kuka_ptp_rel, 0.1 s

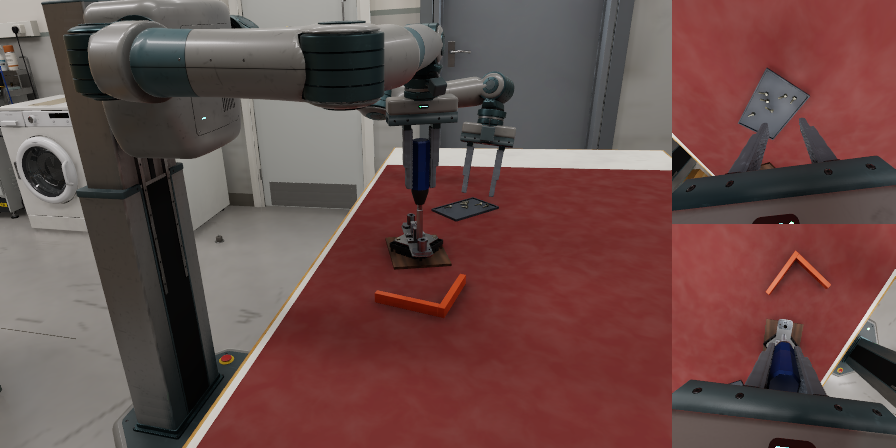R joints 89 16 -89 102 -91 90 -22, 553 10 178, -1 0 -100, -95 -30 1, 34. L joints 55 39 -46 74 78 -99 -69, 663 318 59, -12 -30 -95, 99 -7 -10, 56. Torso joints 691. Base. Camera 672 -957 488, -28 88 -38, 96 27 -6

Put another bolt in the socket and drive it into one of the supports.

R: GRIP(24.2)
L: PTP_REL {A1 0.72, A2 -0.38, A3 -0.93, A4 -1.17, A5 -0.52, A6 -0.13, A7 -6.07}
